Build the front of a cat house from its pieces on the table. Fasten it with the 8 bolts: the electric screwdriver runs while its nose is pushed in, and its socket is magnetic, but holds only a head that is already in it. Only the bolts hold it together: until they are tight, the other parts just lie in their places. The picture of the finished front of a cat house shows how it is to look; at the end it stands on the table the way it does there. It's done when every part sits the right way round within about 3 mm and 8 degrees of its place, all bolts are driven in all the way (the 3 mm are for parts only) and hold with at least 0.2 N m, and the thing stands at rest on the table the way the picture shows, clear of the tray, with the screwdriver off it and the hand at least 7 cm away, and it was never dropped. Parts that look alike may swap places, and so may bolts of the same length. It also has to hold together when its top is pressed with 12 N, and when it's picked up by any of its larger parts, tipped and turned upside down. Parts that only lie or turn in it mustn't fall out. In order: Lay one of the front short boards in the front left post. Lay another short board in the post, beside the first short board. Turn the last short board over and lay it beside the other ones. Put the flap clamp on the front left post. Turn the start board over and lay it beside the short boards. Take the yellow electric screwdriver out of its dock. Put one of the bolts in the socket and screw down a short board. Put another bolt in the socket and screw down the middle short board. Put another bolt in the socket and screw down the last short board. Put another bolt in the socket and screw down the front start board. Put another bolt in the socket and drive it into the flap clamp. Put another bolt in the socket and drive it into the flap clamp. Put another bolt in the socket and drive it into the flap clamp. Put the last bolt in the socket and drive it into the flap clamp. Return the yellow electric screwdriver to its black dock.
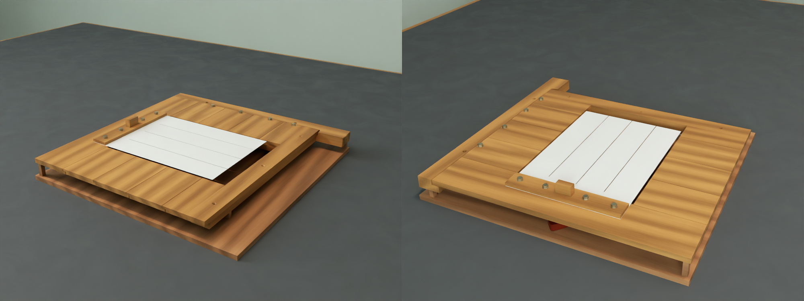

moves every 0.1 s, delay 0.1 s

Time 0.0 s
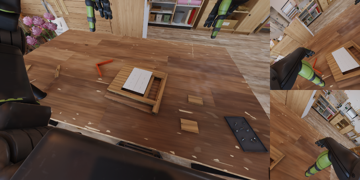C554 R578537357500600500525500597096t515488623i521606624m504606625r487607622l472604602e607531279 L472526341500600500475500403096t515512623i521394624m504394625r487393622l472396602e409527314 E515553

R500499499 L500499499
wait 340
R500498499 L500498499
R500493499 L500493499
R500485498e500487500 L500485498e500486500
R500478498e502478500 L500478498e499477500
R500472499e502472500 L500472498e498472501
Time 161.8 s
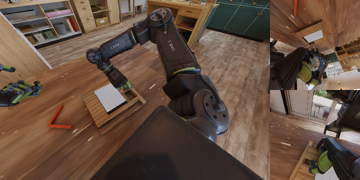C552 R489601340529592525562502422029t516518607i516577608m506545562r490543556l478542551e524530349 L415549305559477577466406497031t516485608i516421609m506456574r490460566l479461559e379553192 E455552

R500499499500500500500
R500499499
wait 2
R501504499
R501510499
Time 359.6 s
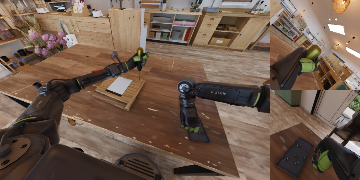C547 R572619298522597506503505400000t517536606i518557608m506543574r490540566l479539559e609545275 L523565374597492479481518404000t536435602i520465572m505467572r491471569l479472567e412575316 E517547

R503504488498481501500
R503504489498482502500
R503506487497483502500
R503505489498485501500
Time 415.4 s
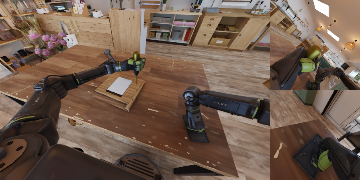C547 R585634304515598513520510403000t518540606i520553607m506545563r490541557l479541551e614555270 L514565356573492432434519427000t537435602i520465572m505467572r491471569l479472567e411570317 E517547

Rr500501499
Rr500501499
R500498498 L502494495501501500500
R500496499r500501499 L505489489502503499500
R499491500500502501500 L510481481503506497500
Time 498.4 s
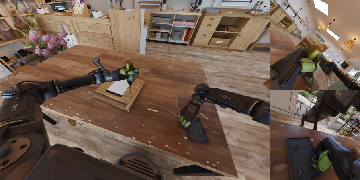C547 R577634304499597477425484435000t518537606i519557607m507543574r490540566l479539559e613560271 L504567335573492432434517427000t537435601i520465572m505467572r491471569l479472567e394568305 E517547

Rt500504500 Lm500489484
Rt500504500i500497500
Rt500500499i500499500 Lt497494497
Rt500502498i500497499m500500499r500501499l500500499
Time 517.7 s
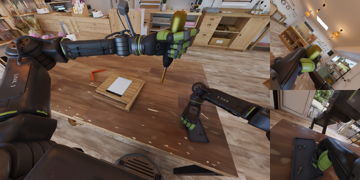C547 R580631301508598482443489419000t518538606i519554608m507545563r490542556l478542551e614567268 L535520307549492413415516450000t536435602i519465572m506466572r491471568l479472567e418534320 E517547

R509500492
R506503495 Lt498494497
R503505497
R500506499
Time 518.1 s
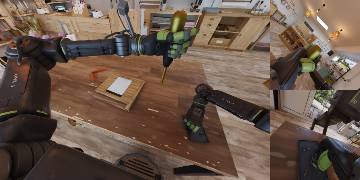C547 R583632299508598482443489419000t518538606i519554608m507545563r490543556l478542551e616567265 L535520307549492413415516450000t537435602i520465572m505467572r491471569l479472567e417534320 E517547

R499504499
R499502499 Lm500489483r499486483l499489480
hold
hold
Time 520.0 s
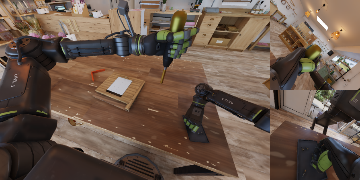C547 R582631300510598483442492419001t518535606i519558608m507544566r490542558l479541553e616567265 L535520307549492413415516450000t537435602i520465572m505467572r491471569l479472567e417534320 E517547

R488492506505500497500i500499499m500500506r500499506l500499505
R491494504504500497500t500503498i501496498m500500502r500500502l500500502
R495496502t500504498i501496498m500500497r500500497l500500498
Rm500500497r500500497
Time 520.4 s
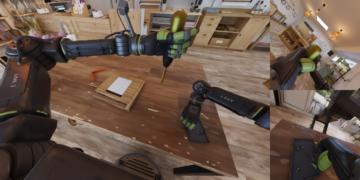C547 R578628302514598490442500419000t518538605i519556607m507544572r490541564l479539558e616564266 L535520307549492413415516450000t537435602i520465572m505467572r491471569l479472567e418534320 E517547

Rt499498502i499502502m500500502r500500502l500500502
Ri499503502m499500505l500499503
Rm500499503r500500502
Rt500499500m500500502r500500501l500500501
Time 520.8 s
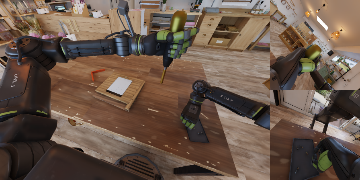C547 R578628302514598490442500419000t517537606i518557608m506543573r490541565l479539559e616564267 L535520307549492413415516450000t537435602i520465572m505467572r491471569l479472567e418534320 E517547

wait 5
Li501492483m501489484
hold
hold
hold
Lt498495497r499487482
Lm500489484
R501500499500504500500 Li502492483
R503502498500509500500
R505503497500513500500 Lr498486483
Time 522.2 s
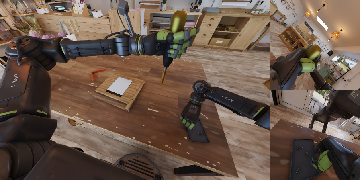C547 R578628302514598489439500421000t517537606i518557608m507543574r490541566l479539560e616564266 L535520307549492413415516450000t536435602i519465572m506466572r492472567l479472567e418534320 E517547

R507503496501516500500
R507504497501517500500
R506504497500516500500
R505505497500513500500 Lm499489483
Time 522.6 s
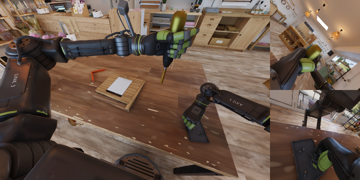C547 R581630301511599487422500437000t517537606i518557608m507543574r490541566l479539560e619565261 L535520307549492413415516450000t536435602i519465572m506466572r491472567l479472567e417534320 E517547

R504505497500510500500 Lr498486484
R502505498
R500504499501502500500
hold
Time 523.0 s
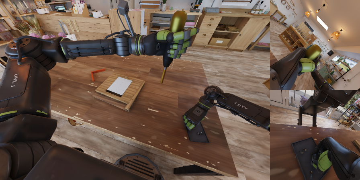C547 R582633301509599485415500447000t517537606i518557608m507543574r490541566l479539560e621566257 L535520307549492413415516450000t536435602i519465572m505466572r491472567l479472567e417534321 E517547

R499500499500500500500 Lt497495497
Lr498485485
hold
Re499507499 Lm500489483
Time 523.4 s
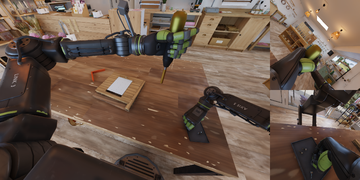C547 R582633301509599485415500447000t517537606i518557608m507543574r490541566l479539560e621567257 L535520307549492413415516450000t536435602i519465572m505466572r491472568l479472567e417534320 E517547

hold
R500500499 Li503492482
R500500500
hold
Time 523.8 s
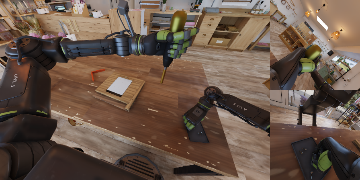C547 R582633301509599485415500447000t517537606i518557608m507543574r490541566l479539560e621569257 L535520307549492413415516450000t536435602i520465572m505466572r491472568l479472567e417534320 E517547

R499501499
Lm501489483
R500501499 Lt498494497
hold
Rt500504500i500495500 Lr499485485
hold
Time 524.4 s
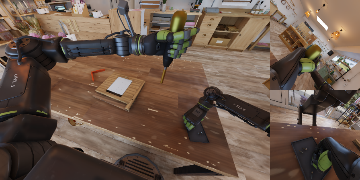C547 R582634301509599485415500447000t517537606i518557608m507543574r490541566l479539560e621569257 L535520307549492413415516450000t537435602i520465572m506466572r491472568l479472567e418534321 E517547

hold
Rt500500501i500499501
Rt500500499i500498499m500500499 Lm500489484
Rt501503498i501496498m500500497r500500497l500500497 Li502492483r498485485
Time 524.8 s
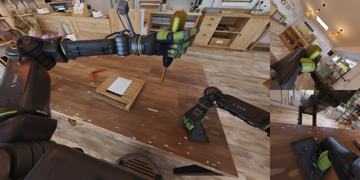C547 R582634301509599485415500447000t517540606i519554608m507543574r490541566l479539560e621569257 L535520307549492413415516450000t537435602i520465572m506466572r492471568l479472567e418534321 E517547

Rl501500497
Rm500500497r500500497 Lm499489483
Rm500500497r500500497l501501497
Rm500500497e498510498 Lr498486484
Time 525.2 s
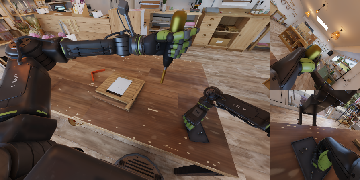C547 R582634301509599485415500447000t518540606i519553607m507543571r490541563l479539557e621569257 L535520307549492413415516450000t537435602i520465572m506466572r491471569l479472567e418534321 E517547

Rm500500497r500500497l500500498
Rt500504498m500500497r500500497l500500498
Rm500500497l500500498
Rm500500497r500501498l500501498
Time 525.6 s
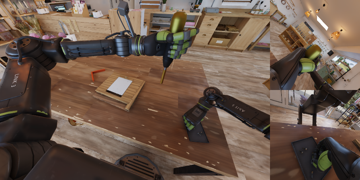C547 R582634301509599486415500447000t518540606i519553607m507543567r490541559l479540554e621572256 L535521307549492413415516450000t537435602i520465572m505467572r491471569l479472567e418534321 E517547

Rm500500497r500501498
Rm500501498l500501499 Lr498486483
Rr499501499l500501499
Rm500501499
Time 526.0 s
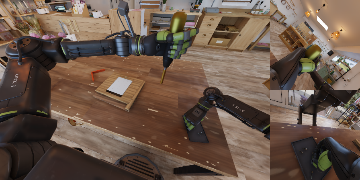C547 R582634301509599486415500447000t518540605i519553607m507544563r490542556l479541551e621572256 L535521307549492413415516450000t537435602i520465572m505467572r491471569l479472567e418534321 E517547

Rr499501499
Rr500501499 Lm500489484
hold
R499499499 Lt497494496
R499497499
R497492498499501500500
R494486495497503501500
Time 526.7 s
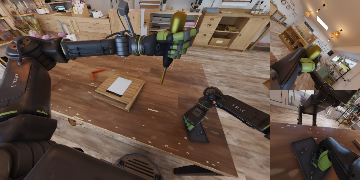C547 R582634301509599485415500447000t518540606i519553608m507545563r490543556l478542551e621571256 L535521307549492413415516450000t536435601i520465572m505466572r491471569l479472567e417534321 E517547

R489483491494505503500 Lr498487482
R483483488490508504500
R479483487488510505500
R476483486486512505500
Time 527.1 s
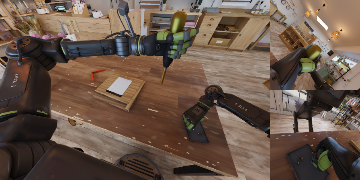C547 R576627296503597474411491456000t518540606i519553608m507545563r490543556l478542551e621571256 L535521307549492413415516450000t536435601i520465572m505466572r491471568l479472567e417534321 E517547

R475484486486512505500i501496498 Lr499486483
R475484488486512506500 Lm501489483
R475484490486512506500
R476484492486512506500
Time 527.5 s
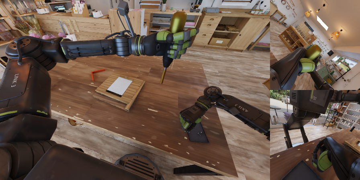C547 R566620291489589455406476476000t518540606i520553608m507545563r490543556l478542551e622572255 L535521307549492413415516450000t536435601i520465572m506466572r492472567l479472567e417534321 E517547

R476484494486512506500
R476483495486512506500 Lr498485484
R477483497486512506500 Lm500489483r498485485
R478483499486512506500
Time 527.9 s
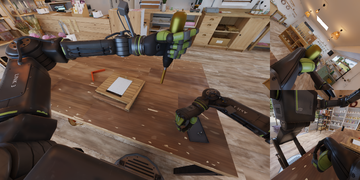C547 R555613288473576441406466499000t518540606i520553608m507545563r490543556l478542551e621574254 L535521307549492413415516450000t536435601i520465572m506466572r492472567l479472567e417534321 E517547

R479484500487512506500 Li501492483
R479484502487512506500 Lt498494497
R480484504486512506500
R480485506485513506500
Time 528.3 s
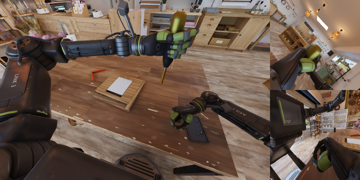C547 R545605289456560434411460523000t518540606i520553608m507545563r490543556l478542551e621576253 L535521307549492413415516450000t536435602i519465572m506466572r491472568l479472567e418534321 E517547

R481486508485513506500t501504499
R483486509486512506500 Lm499489483
R484487511487512505500 Li502492483
R485488512487512505500t501504498 Lr498485485
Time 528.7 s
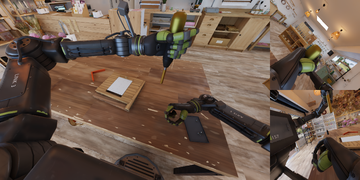C547 R537599292439541432421460547000t518540606i520553608m507545563r490543556l478542551e621578252 L535521307549492413415516450000t536435602i519465572m505466572r491472568l479472567e418534321 E517547

R486488513486512506500
R488489514486512506500
R490491516486512506500 Lt497494497
R490493517486512506500
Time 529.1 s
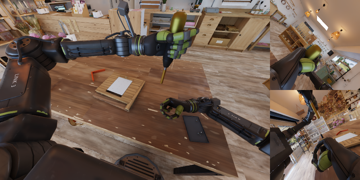C547 R531593299425522437434466567000t518540606i520553608m507545563r490543556l478542551e621580251 L535521307549492413415516450000t537435602i519465572m505466572r491472568l479472567e418534321 E517547

R491494517486513505500 Lm500489483
R492495517486513505500
R495498518486512505500 Lr498485486
R496500519487512506500 Lt497494496
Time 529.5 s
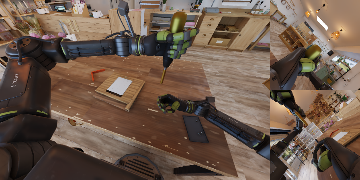C547 R527590308414503450450478584000t518540606i520553608m507545563r490543556l478542551e620583250 L535521307549492413415516450000t536435603i519465572m505466572r491472568l479472567e418534321 E517547

R497501519487512506500 Li503492482
R498503519486512505500
R499502517487511505500 Lr498486484
R499500514490509504500
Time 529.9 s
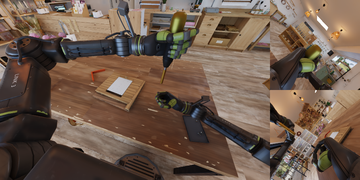C547 R526591317407487466467493594000t518540606i520553608m507545563r490543556l478542551e619587249 L535521307549492413415516450000t536435602i520465572m505467572r491471569l479472567e418534321 E517547

R499497509493506503500 Lt498494496m501489483
R500495504497503501500
R500496501499502500500
Rt502504498
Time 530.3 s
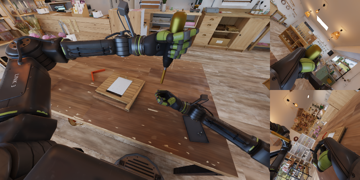C547 R526590321405481475474500597000t518540606i520553608m507545563r490543556l478542551e618588248 L535521307549492413415516450000t537435601i520465572m506467572r491471569l479472567e418534321 E517547

Lr499486483
hold
Rt501504498 Lm500489484
hold
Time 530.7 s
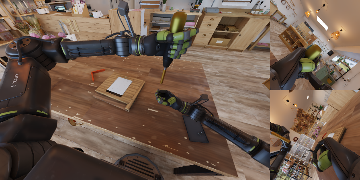C547 R526590321405481476475500597000t519540606i520553608m507545563r490543556l478542551e618588248 L535521307549492413415516450000t537434601i520465572m506467572r491471569l479472567e418534321 E517547

Li502492483
hold
hold
Lm499489483r498487483
hold
Lt497495497
hold
hold
Lr498487482
hold
hold
Lt498495498
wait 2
R499499499500499500500t499504498 Lm500489484
R499499499500497500500 L500503499501501500500r499485484
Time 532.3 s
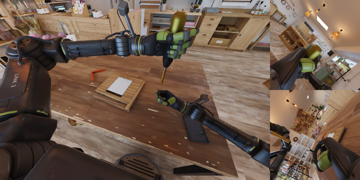C547 R526590321405481475475500597000t519540606i520553608m507545563r490543556l478542551e618588248 L535521307549492413415516450000t537435602i520465572m505466572r491472567l479472567e418534321 E517547

R499498500500495500500 L499509499
R500498500 L499518499501502500500r499485485
L498525499501502500500t497494496
L499529499501502501500
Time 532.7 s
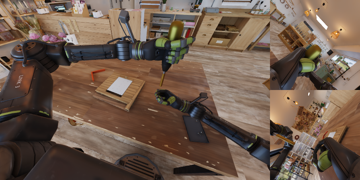C547 R526590321406481471470500595000t518540606i520553608m507545563r490543556l478542551e618587250 L535527307547492412414517452000t537435602i520465572m505466572r492472567l479472567e418537321 E517547

L499529499501502501500m501489483
L499523499501502500500r498485485
L499516499
L499509499
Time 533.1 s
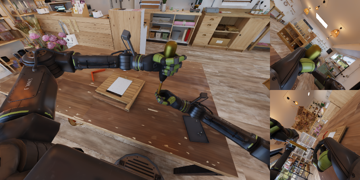C547 R526590321406481471470500595000t518540606i520553608m507545563r490543556l478542551e618587250 L535538307545492411413517454000t536435602i520465572m506466572r492472568l479472567e419544323 E517547

L499504499
hold
Lm500489483
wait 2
Re502494505
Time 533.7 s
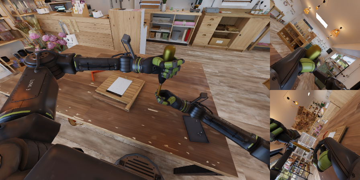C547 R526590321406481471470500595000t518540606i520553608m507545563r490543556l478542551e618587250 L534540307545492411413517454000t536435602i520465572m506466572r492472568l479472567e419546323 E517547

Lr498485486
Lm499489483
L500498498
hold
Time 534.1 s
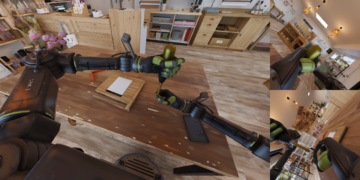C547 R526589321406481471470500595000t518540606i520553608m507545563r490543556l478542551e619585251 L534540307545492411413517454000t536435602i520465572m506466572r491471568l479472567e419545323 E517547

hold
Lr498486484
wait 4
Lm500489484
Lr498486483
hold
hold
R499497499
R500495499
R500494499
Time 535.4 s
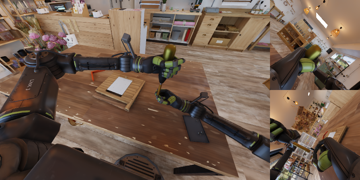C547 R525588321406481471470500595000t518540606i520553608m507545563r490543556l478542551e619585251 L535540307545492411413517454000t536435602i520465572m505466572r491471569l479472567e419545323 E517547

R500494499
Lm501489483
R500497499
Lr499486483
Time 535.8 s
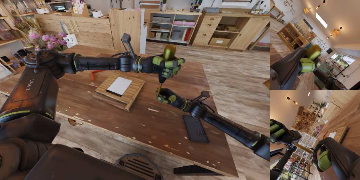C547 R526587321406481471470500595000t518540606i520553608m507545563r490543556l478542551e619584251 L535540307545492411413517454000t536435602i520465572m506467572r491471569l479472567e419545323 E517547

R500497499
hold
R500498499500499500500
R499498500500495500500 Lm500489484
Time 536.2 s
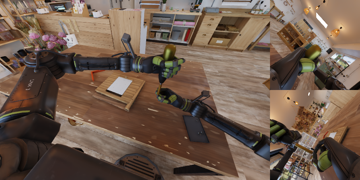C547 R526586321406481471470500595000t518540606i520553608m507545563r490543556l478542551e619583251 L535540307545492411413517454000t536435602i520465572m506467572r491471569l479472567e419545323 E517547

R499498500500491500500 Lr498487482
R499499500501489500500
R499499500501490500500 Li501492483
R499499499500498500500
